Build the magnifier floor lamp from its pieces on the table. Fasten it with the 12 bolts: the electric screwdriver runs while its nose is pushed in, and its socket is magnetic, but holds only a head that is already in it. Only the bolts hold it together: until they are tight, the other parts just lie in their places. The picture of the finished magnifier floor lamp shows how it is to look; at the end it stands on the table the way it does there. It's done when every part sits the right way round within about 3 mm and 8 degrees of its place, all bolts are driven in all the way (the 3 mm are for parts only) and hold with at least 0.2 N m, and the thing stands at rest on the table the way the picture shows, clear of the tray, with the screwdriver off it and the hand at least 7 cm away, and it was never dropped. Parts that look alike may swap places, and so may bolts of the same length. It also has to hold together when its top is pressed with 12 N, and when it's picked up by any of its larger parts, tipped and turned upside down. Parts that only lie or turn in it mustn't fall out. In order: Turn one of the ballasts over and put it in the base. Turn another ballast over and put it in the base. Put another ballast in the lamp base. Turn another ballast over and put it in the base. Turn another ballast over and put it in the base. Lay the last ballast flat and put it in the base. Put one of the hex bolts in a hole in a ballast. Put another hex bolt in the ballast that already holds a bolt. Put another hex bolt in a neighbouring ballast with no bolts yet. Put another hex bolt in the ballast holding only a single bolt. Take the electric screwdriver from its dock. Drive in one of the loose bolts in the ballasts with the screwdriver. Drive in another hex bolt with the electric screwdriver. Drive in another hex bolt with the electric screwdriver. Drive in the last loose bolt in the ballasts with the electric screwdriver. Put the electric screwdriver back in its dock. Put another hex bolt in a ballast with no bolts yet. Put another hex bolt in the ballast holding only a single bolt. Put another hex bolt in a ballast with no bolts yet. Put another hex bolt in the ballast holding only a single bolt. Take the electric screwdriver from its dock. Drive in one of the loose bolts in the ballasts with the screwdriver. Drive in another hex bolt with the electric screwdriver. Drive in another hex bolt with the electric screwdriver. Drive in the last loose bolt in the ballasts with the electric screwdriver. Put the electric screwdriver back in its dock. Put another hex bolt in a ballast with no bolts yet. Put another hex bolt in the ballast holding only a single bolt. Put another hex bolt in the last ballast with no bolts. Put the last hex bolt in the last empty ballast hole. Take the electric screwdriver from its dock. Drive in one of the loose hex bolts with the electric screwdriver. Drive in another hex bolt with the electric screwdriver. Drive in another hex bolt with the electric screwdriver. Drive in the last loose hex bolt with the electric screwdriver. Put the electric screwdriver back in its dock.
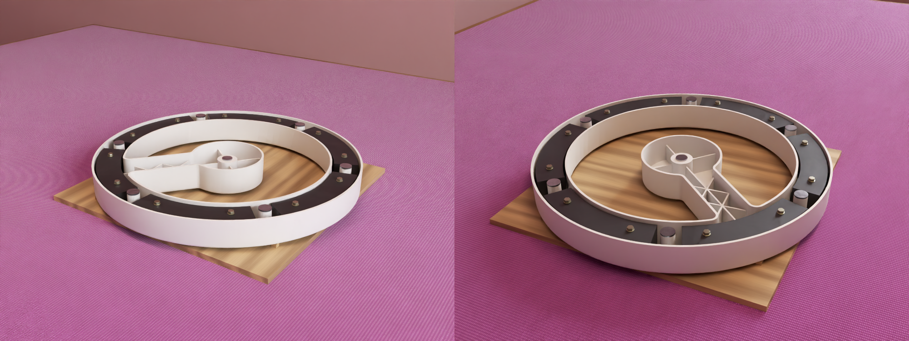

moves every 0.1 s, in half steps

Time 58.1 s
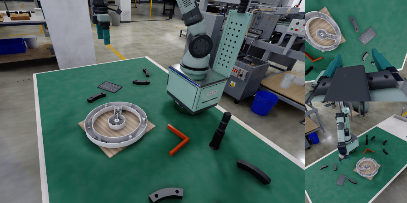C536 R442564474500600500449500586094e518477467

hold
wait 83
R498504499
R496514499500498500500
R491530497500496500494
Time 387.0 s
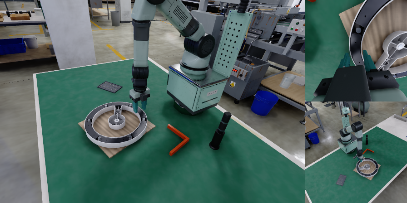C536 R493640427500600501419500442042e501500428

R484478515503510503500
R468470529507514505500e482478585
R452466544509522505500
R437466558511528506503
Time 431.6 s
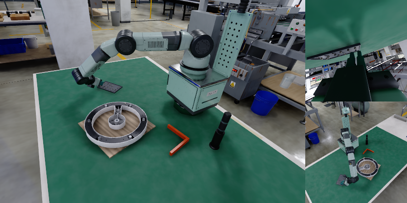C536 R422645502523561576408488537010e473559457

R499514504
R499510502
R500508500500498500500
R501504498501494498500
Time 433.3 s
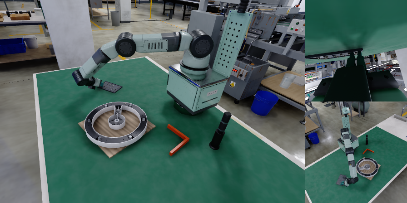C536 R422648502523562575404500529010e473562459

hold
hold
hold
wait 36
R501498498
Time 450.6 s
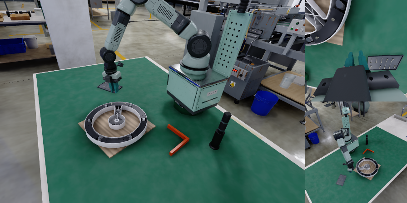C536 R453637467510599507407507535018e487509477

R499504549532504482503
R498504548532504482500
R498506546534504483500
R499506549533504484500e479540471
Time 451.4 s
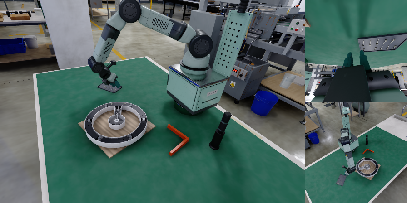C536 R453640487536580548412512547024e478526464

R499508544531504484500
R499508538527506484500
R499508532524506487505
R501506522516502491500
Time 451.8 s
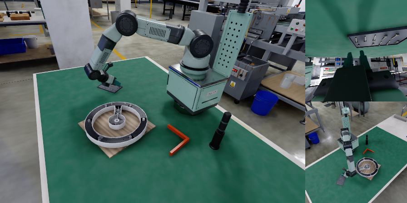C536 R453641496547564561416512553024e475539460

R500504513510500495500
R499502508505500498497
hold
hold
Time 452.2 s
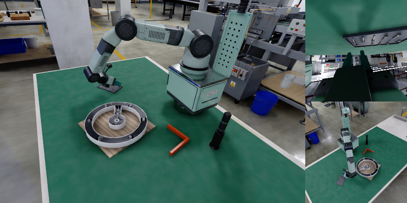C536 R453642498548560563416511553026e474542460

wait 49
R500500500500500500484
R499504502
R501508504
R500514506
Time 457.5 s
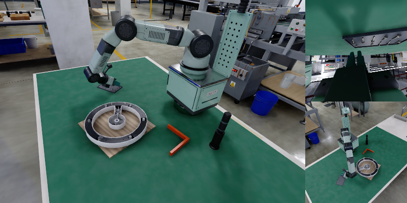C536 R453643498548560563416511553010e474543460

R500516506
R500516506
R499516504
R499512502
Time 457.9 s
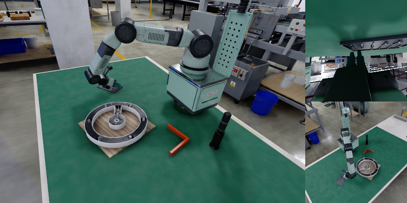C536 R453646499548560563416511553010e474546461

R500508500
R499506502500504500500
R497504501502508501500
R497502501502510501500
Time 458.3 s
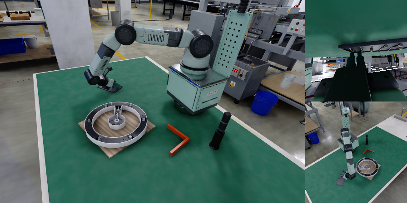C536 R452648500550560562418511556010e474548461

R498500499502508501500
R500500500502506505500
R500502500504502508500
R500502500505500510500
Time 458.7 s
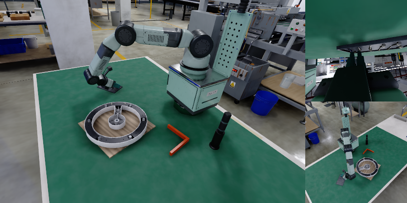C536 R452648500551560561420507559010e474549461

R501502498505500510500
R503502499505500510500
hold
R500502500501500503500
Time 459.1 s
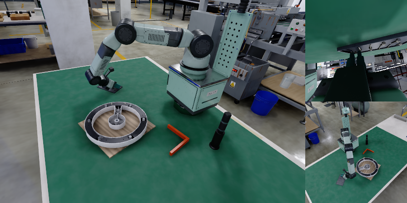C536 R452648499547562563420500559010e474547459

hold
R500502500500500500490
hold
hold
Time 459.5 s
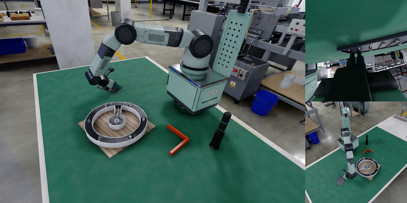C536 R452648499547562563420500560006e474547459

hold
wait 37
R500498500
R501492498
R498484493495500502500
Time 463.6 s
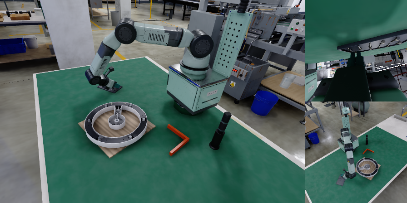C536 R452647499547562563420500560006e474546459

R497480484491500507500
R496476471485500512500
R495478460480500514500
R494482451474500518500
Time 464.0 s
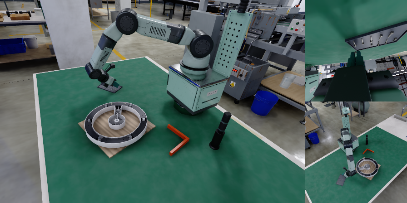C536 R451642492540573555420500559006e476536460

R492484446471500521500
R491486443471500521500
R489486443471502521500
R489488443471502521500
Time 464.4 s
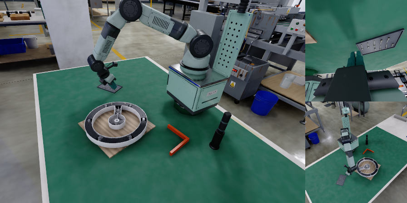C536 R449639480527589538420499560006e480522463

R489488441471500521500
R492490440471500521500
R491492442471500521500
R489492441471500521500
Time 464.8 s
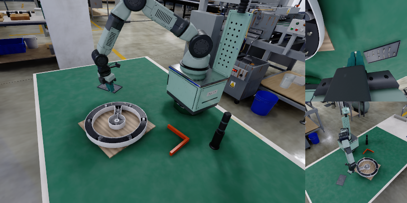C536 R447638468512598518420499560006e484513467

R489492443471500521500
R489494441470500523500
R489494441470500523500
R489494441471500521500
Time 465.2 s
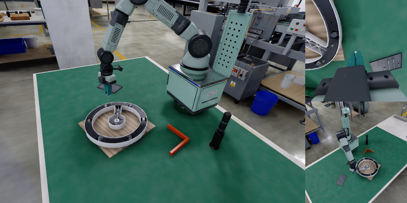C536 R445636455495600497420498560006e487508471

R491496442471500521500
R489496441470500523500
R489496443471500521500
R491498443471500521500
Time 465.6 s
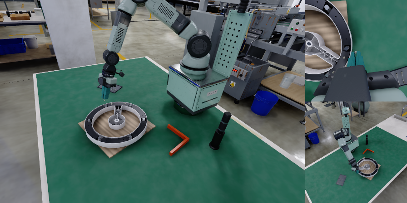C536 R443635442480595476420498561006e488508477

R493500444471500521500
R492500450474500518500
R493500459480500514500
R498502471486500510500
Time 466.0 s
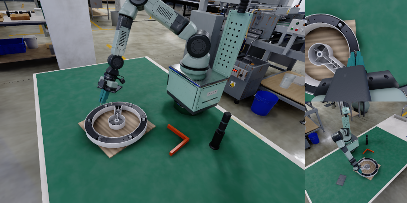C536 R441635432468586461421499561006e487512483

R498502482491500507500
hold
R499500497497500501500
hold
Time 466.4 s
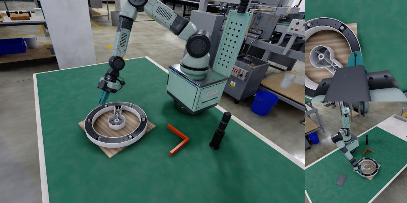C536 R441635431466584458421499561006e486514485

R500500500
hold
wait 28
R500504500
R501508498
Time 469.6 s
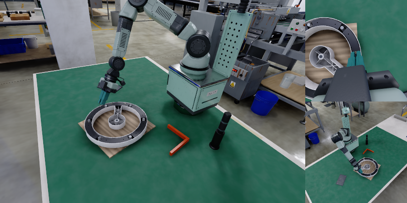C536 R441636431466584458421499561006e486514485

R501510498
R500508500
R502508501
R502506501
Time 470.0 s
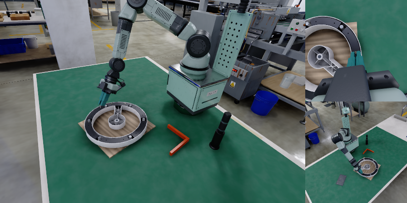C536 R441638431466584458421499561006e485516485

R500506500
R500506500
R500506500
R500504500
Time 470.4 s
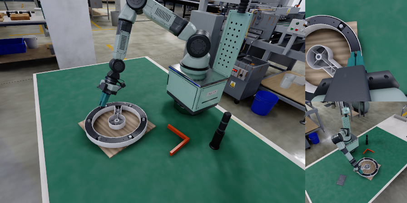C536 R441639431466584458421499561006e485517484

R500504500
hold
hold
hold
hold
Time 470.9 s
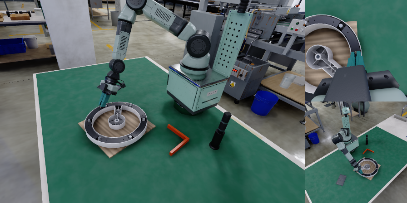C536 R441639431466584458421499561006e485517484

hold
hold
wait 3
R500500500500500500515
R500500500500500500505
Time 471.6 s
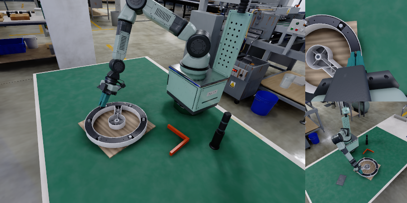C536 R441639431466584458421499561007e485517484

hold
hold
hold
hold
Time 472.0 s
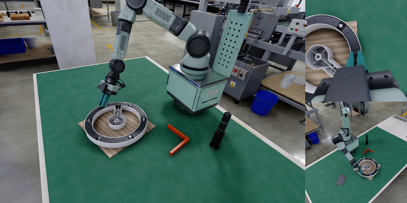C536 R441639431466584458421499561011e485517484

hold
hold
hold
hold
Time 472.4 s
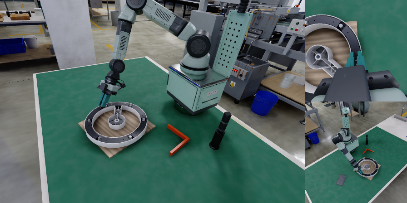C536 R441639431466584458421499561011e485517484

hold
hold
hold
hold
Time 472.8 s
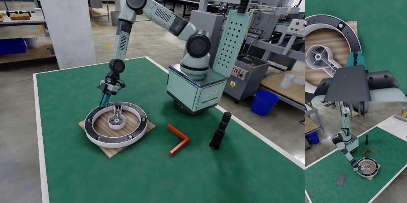C536 R441639431466584458421499561011e485517484

hold
hold
hold
hold
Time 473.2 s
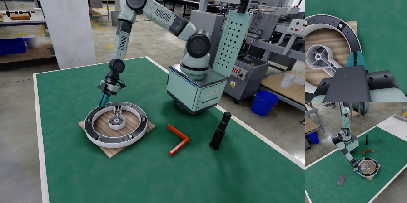C536 R441639431466584458421499561011e485517484

hold
hold
hold
hold
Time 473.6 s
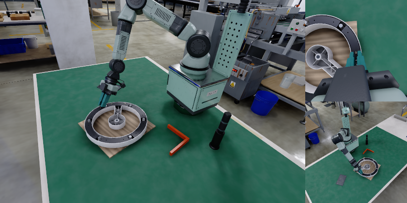C536 R441639431466584458421499561011e485517484

hold
hold
R499496502
R499494504502500501504
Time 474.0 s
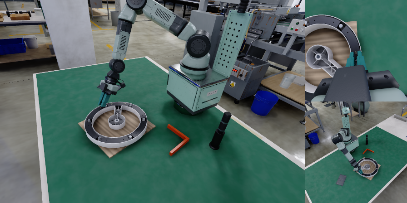C536 R441639431466584458421498561011e485517484

R498490512505498498500
R496488522511498493500
R495486538519500490500
R493488549522500487500
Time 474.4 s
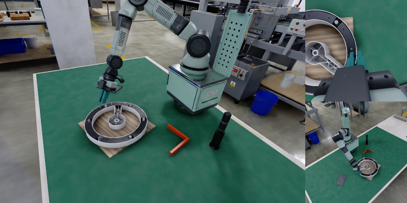C536 R440636437471590467420497560013e487513482

R490490558527500484500
R488494562530500483500
R487496565532500482500
R488498568532500482500
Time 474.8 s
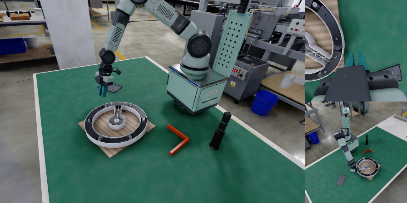C536 R438635451483598487420494559015e488509477

R489500566532498482500
R489502566532498482503
R490502569534498483500
R489502566533498484500
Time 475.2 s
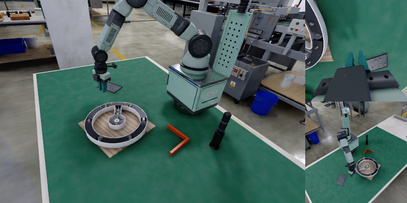C536 R435635465496599511418491556018e486511470

R489504566533498484500
R491506567531496484503e481536482
R490506569532496482500
R487508570534498483500
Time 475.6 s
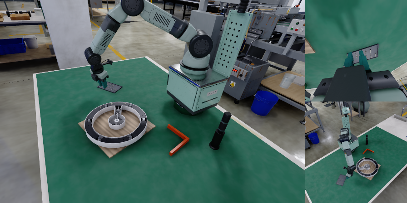C536 R433636480508594533415489552021e482518466

R489510566533496484500
R489510566533496484500
R490510564531496484500
R488510564531496484504
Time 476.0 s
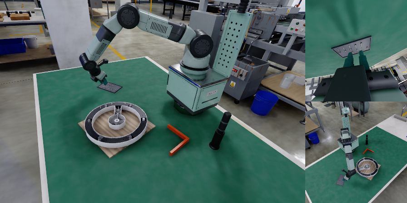C536 R431638494518582555412488547021e477530462

R487512565531496484500
R486514563531494486500
R488514555528494487500
R491512543523496489500
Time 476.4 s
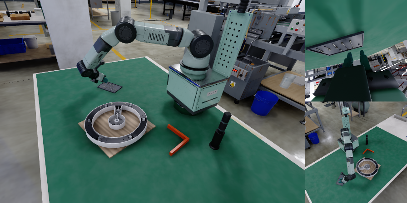C536 R428641506524566571410488541025e474545460

R494508530515498493500
R497506520510498495500
R498502512505498498500
hold
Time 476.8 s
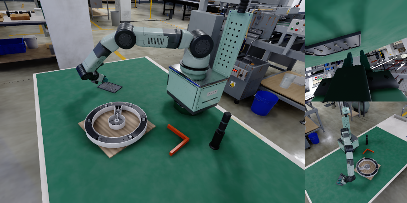C536 R427642510525561575409489539025e473552460

hold
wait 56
R500502500500500500485
R499506502
R499510504
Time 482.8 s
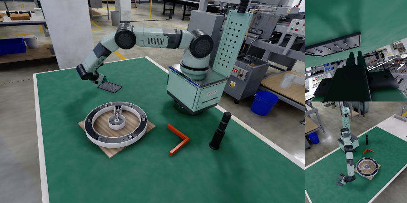C536 R427642510525561575409489539010e473552460

R500514506
R500516506
R498514506
R498512506
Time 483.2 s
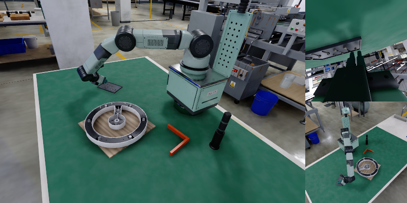C536 R427645511525561575409489539010e473556461

R499512504500498500500
R500510500502496501500
R501504498502494501500
R503500499501492498500
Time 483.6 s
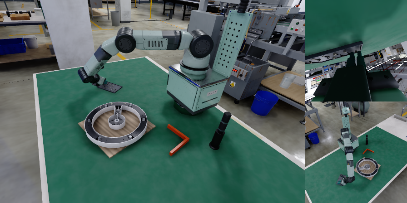C536 R427647512523561576408488537010e473557460

R502498501501492498500
R503502499501492498500
R501502498498494495500
R498502499496496492500
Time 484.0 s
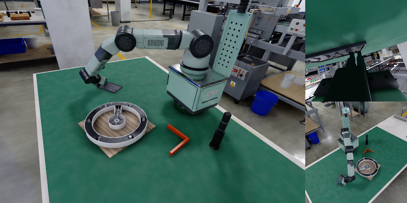C536 R428647511520560577406491532010e473555459

R497502501495498490500
R499504502495500490500
R499502502495500492500
R500502500496500494500
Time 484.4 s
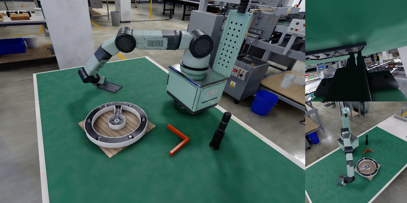C536 R427648512524562575405498531010e473557461

hold
hold
R500500500500500500490
hold
hold
